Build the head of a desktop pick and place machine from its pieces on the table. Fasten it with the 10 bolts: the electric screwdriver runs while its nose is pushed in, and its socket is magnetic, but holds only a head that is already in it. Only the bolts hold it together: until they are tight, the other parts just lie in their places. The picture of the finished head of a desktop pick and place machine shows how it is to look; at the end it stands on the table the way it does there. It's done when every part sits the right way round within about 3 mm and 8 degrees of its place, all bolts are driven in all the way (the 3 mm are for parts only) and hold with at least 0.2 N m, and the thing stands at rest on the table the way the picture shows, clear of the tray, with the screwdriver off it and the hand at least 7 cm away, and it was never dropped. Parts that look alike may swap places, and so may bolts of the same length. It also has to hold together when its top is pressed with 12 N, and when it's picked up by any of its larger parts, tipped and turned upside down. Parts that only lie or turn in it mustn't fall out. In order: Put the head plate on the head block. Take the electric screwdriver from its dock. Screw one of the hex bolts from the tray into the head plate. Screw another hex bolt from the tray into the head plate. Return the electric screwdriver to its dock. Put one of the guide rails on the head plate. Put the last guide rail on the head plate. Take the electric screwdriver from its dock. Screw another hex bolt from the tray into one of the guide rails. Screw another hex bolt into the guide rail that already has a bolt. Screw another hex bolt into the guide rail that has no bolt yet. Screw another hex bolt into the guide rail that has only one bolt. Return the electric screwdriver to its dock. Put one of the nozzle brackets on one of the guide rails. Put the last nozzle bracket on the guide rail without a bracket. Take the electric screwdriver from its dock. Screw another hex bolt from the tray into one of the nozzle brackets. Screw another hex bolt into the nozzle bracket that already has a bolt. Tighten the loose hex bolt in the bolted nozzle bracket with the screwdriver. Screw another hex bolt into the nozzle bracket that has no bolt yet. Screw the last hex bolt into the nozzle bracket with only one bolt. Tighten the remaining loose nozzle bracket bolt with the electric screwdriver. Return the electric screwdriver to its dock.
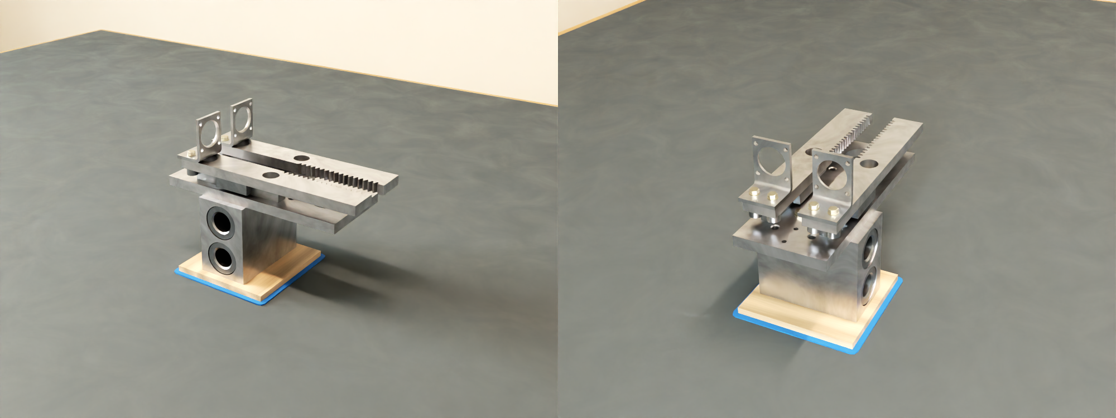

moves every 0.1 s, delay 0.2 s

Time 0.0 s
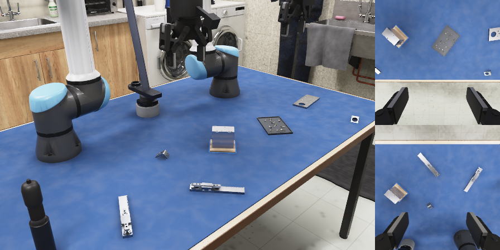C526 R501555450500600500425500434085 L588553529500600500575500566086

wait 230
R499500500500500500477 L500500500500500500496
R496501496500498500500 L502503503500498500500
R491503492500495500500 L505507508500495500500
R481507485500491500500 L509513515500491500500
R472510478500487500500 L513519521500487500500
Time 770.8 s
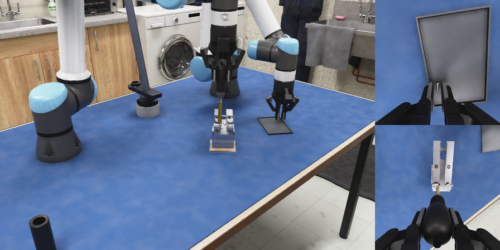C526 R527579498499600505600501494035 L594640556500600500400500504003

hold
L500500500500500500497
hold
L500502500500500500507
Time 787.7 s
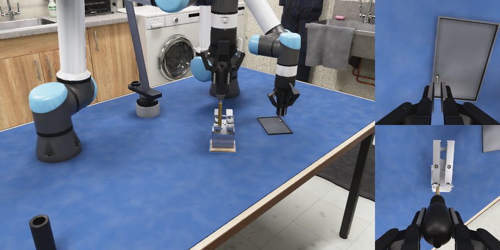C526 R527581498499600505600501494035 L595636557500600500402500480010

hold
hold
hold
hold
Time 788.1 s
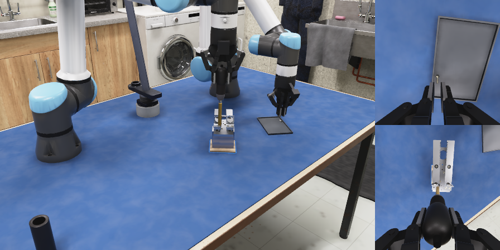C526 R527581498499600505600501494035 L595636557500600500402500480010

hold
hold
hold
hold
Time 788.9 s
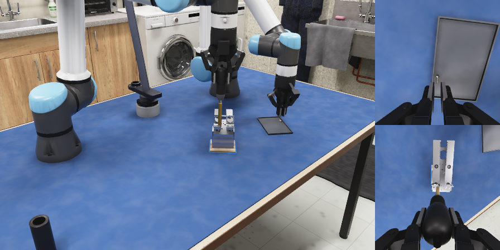C526 R527581498499600505600501494035 L595636557500600500402500480010

hold
hold
hold
hold
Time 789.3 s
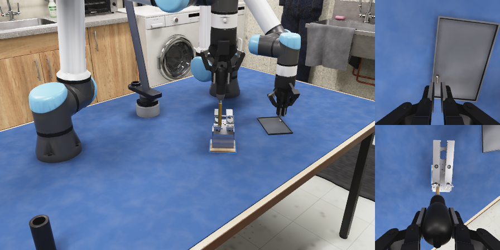C526 R527581498499600505600501494035 L595636557500600500402500480010

hold
hold
hold
hold
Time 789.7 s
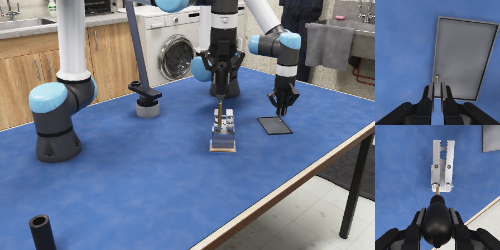C526 R527581498499600505600501494035 L595636557500600500402500480010

hold
hold
hold
hold
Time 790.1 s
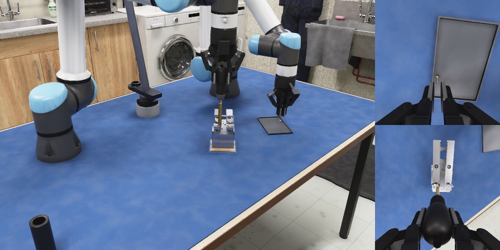C526 R527581498499600505600501494035 L595636557500600500402500480010

hold
hold
hold
L500502500
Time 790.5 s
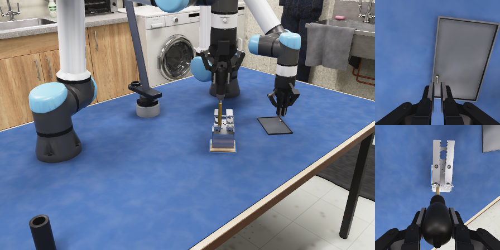C526 R527581498499600505600501494035 L595636557500600500402500480010

L500504499
L500508498
L500510498
L500509499
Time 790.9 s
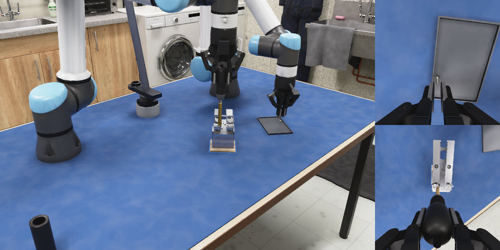C526 R527581498499600505600501494035 L595637556500600500402500480010

L500506500
hold
hold
hold
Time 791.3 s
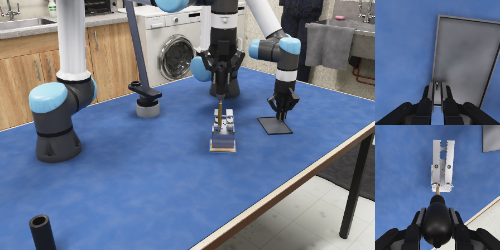C526 R527581498499600505600501494035 L595641556500600500402500480010

hold
hold
hold
hold
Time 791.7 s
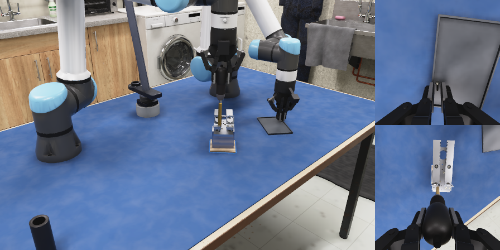C526 R527581498499600505600501494035 L595640556500600500402500480010

hold
hold
hold
hold
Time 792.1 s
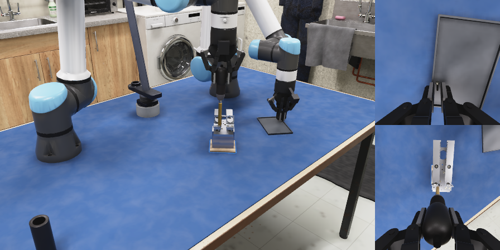C526 R527581498499600505600501494035 L595640556500600500402500480010

L500501500500500500497
hold
L500500500
L500501500500500500497
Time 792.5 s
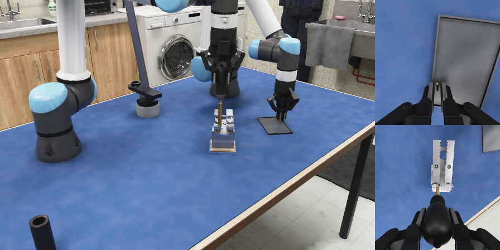C526 R527581498499600505600501494035 L595641556500600500402500480003

L500501500
L497502500500500500507
L495502499500500500497
L493502499501500500507
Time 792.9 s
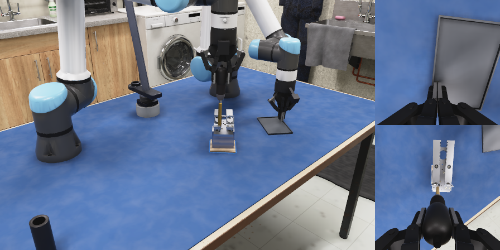C526 R527581498499600505600501494035 L595640556500600500402500480000

L493501499
R500499500 L501500500500500500500
hold
hold
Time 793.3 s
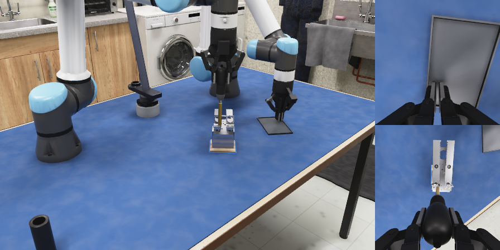C526 R527581498499600505600501494035 L593640555500600500402500480004

hold
hold
hold
hold
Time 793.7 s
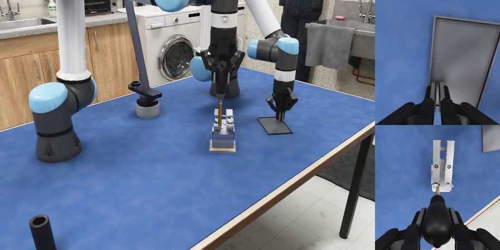C526 R527581498499600505600501494035 L594640555500600500402500480004

hold
L500500500500500500506
hold
hold
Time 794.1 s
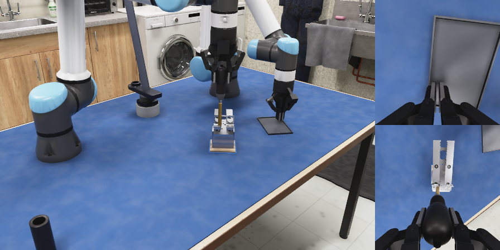C526 R527581498499600505600501494035 L594640555500600500402500480004

hold
hold
L500499500
L500496500
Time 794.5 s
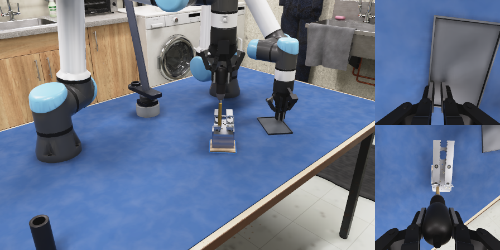C526 R527581498499600505600501494035 L594640555500600500402500480010

L499492501
L499488502
L498486503
L498486503
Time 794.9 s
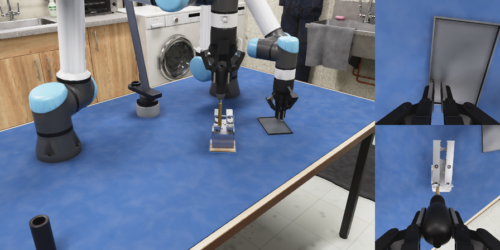C526 R527581498499600505600501494035 L593638556500600500402500480010

L498489503500500501500
L499494502
L500497501
hold
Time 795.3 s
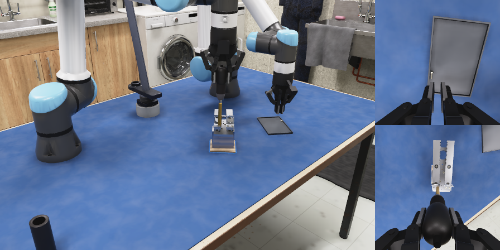C526 R527581498499600505600501494035 L592632557500600500402500480010

hold
hold
hold
hold
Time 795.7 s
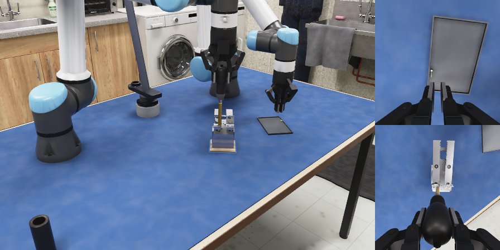C526 R527581498499600505600501494035 L592632557499600500402499480010

hold
hold
hold
hold
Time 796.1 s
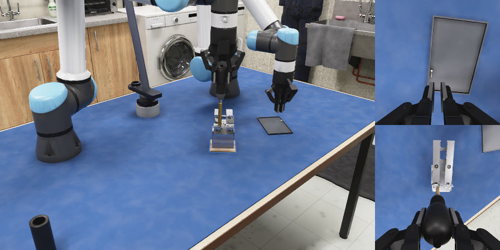C526 R527581498499600505600501494035 L592632557499600500402499480010

hold
hold
hold
hold
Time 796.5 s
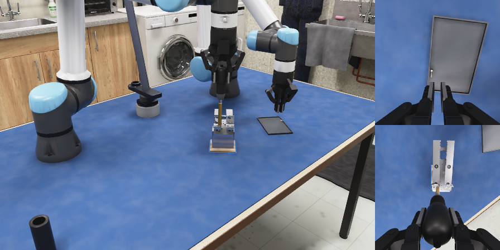C526 R527581498499600505600501494035 L592632557499600500402499480010

hold
hold
hold
hold
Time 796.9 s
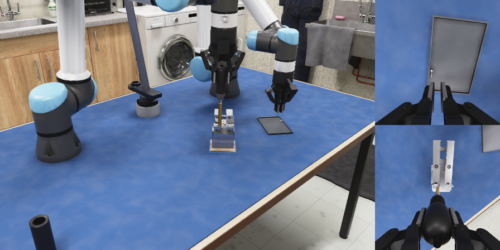C526 R527581498499600505600501494035 L592632557499600500402499480010

hold
hold
hold
hold
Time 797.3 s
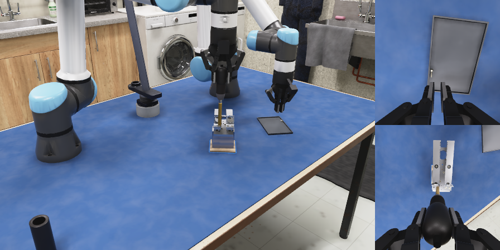C526 R527581498499600505600501494035 L592632557499600500402499480010

hold
hold
hold
hold
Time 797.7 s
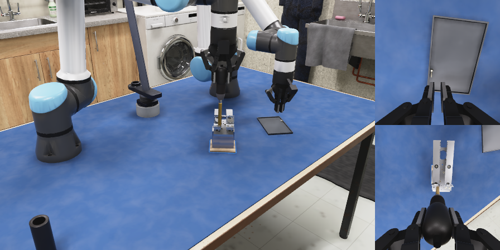C526 R527581498499600505600501494035 L592632557499600500402499480010

hold
hold
hold
hold
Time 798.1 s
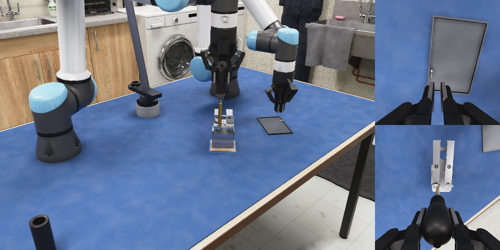C526 R527581498499600505600501494035 L592632557499600500402499480010

hold
hold
hold
hold
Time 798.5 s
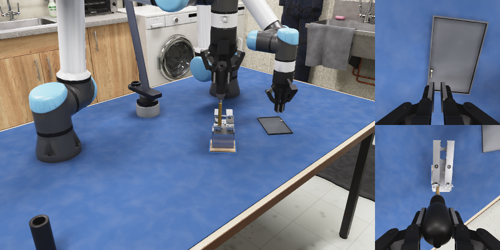C526 R527581498499600505600501494035 L592632557499600500402499480010

hold
hold
hold
hold
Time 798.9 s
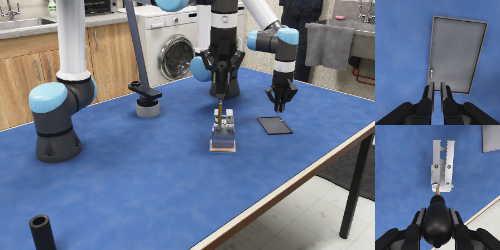C526 R527581498499600505600501494035 L592632557499600500402499480010

hold
hold
hold
L501499500500501500500
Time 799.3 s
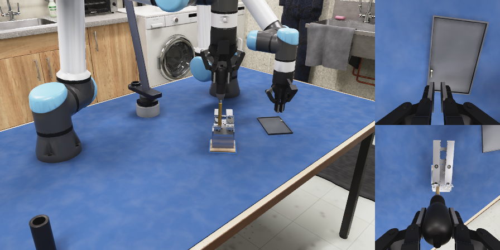C526 R527581498499600505600501494035 L592632557499600500402499480010

L503498499
L505497499500502500500
L507498499500504500500
L506502499500504500500
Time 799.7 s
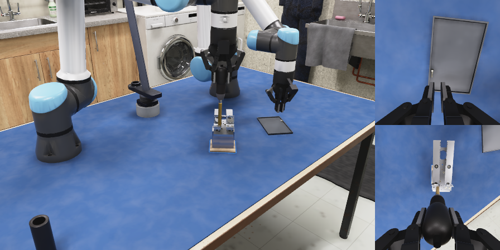C526 R527581498499600505600501494035 L593631557499600500402499481010

L504506499
L503509500500501500500
L501510500
L500508500
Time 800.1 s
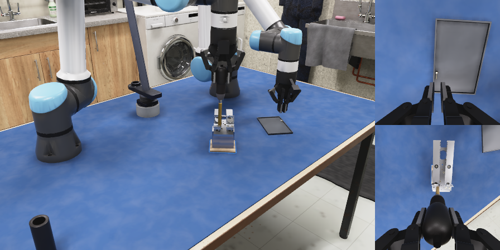C526 R527581498499600505600501494035 L596633557499600500401499485010

L500505500
L500503500
hold
hold
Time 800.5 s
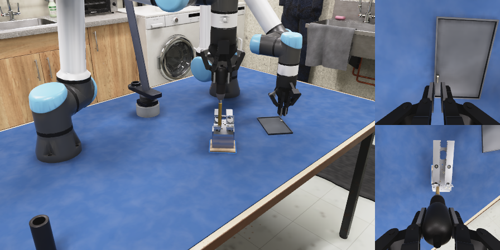C526 R527581498499600505600501494035 L596636557499600500401499486010

hold
hold
hold
hold
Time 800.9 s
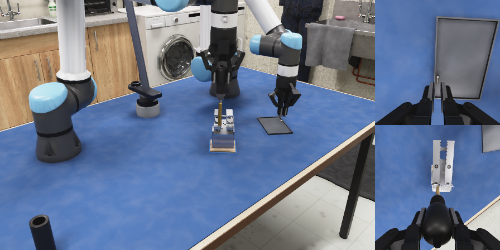C526 R527581498499600505600501494035 L596636557499600500401499486010

hold
hold
hold
hold
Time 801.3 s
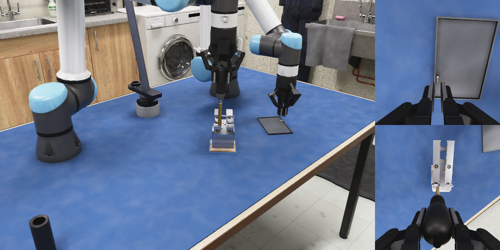C526 R527581498499600505600501494035 L596636557499600500401499486010

hold
hold
hold
hold
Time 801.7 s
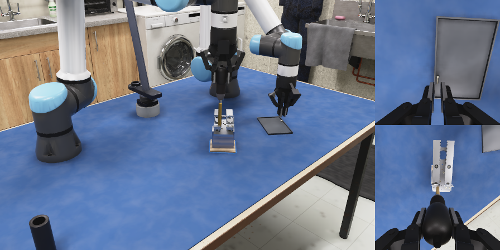C526 R527581498499600505600501494035 L596636557499600500401499486010

hold
hold
hold
hold
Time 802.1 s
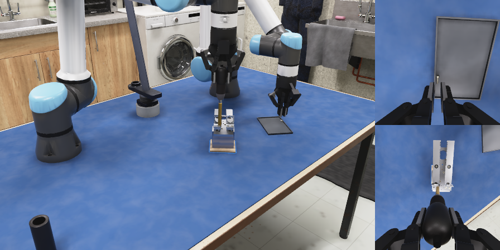C526 R527581498499600505600501494035 L596636557499600500401499486010

hold
hold
hold
hold
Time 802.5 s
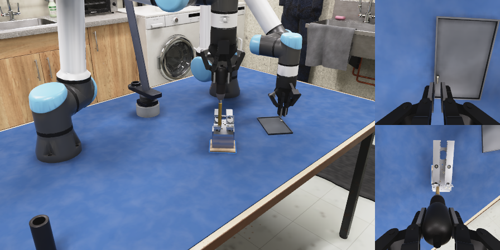C526 R527581498499600505600501494035 L596636557499600500401499486010

hold
hold
hold
hold
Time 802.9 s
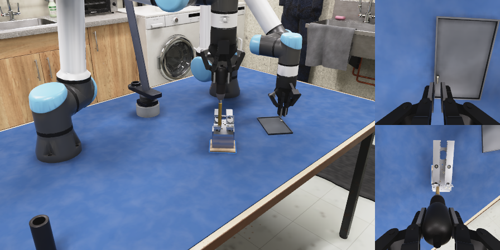C526 R527581498499600505600501494035 L596636557499600500401499486010

hold
hold
hold
hold
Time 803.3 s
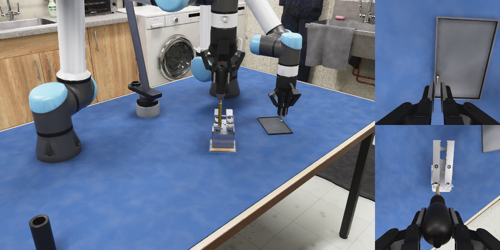C526 R527581498499600505600501494035 L596636557499600500401499486010

hold
hold
hold
hold
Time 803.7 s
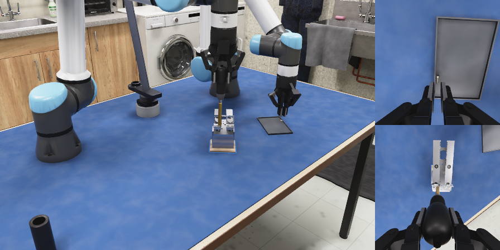C526 R527581498499600505600501494035 L596636557499600500401499486010

hold
hold
hold
hold
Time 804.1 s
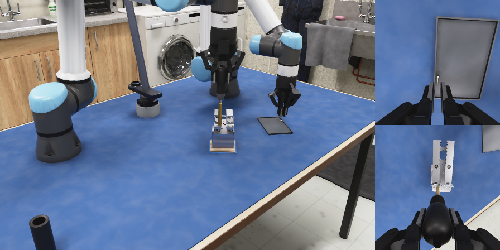C526 R527581498499600505600501494035 L596636557499600500401499486010

hold
hold
hold
hold
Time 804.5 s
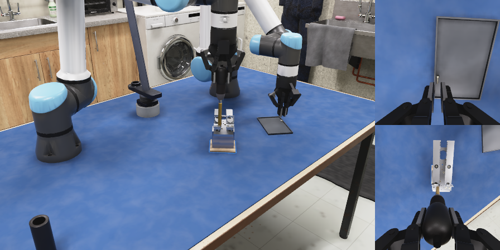C526 R527581498499600505600501494035 L596636557499600500401499486010

hold
L500502498
L500505494
L501508492
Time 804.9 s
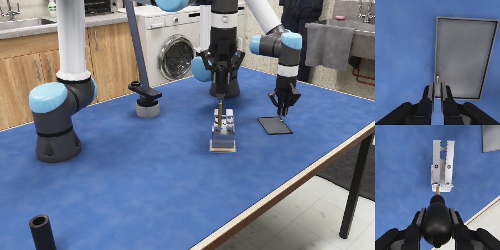C526 R527581498499600505600501494035 L596636556499600500401499486010

L501510492
L501509494
L500505497
L500502499
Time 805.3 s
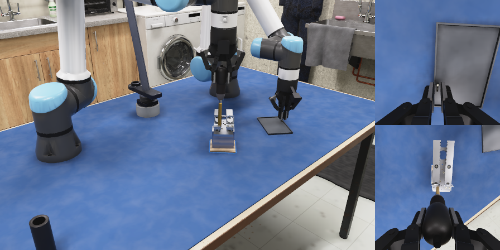C526 R527581498499600505600501494035 L596640553499600500401499486010

hold
hold
hold
hold
